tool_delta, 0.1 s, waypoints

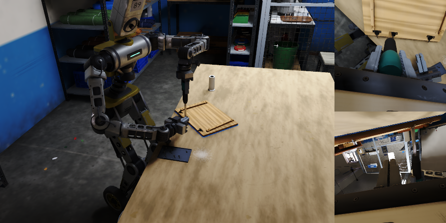R 70 814 1285, 58 14 80, -81 0 59, 2. L 72 708 1417, 1 100 0, 34 0 -94, 36. Base. Camera 888, -2 51 86, 100 4 0

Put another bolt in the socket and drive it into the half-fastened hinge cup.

R499500500500500500498 L500499490500500500490 B500500500
